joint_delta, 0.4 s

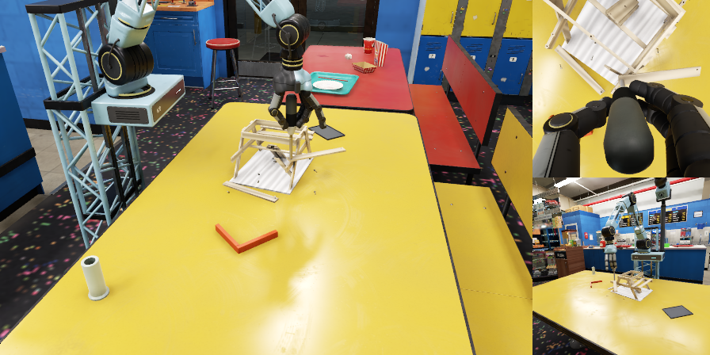R joints 21 24 10 113 -1 44 -32, 634 -117 243, -1 6 -100, 93 35 2, 24, tips 0 -21 175, 30 20 177, 0 26 177, -30 95 176. Torso joints 510. Base. Camera 729 -1325 729, -13 86 -49, 99 14 -1

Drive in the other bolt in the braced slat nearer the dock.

R524508534489471513364485t500524490i500481492m500478492 B500500500
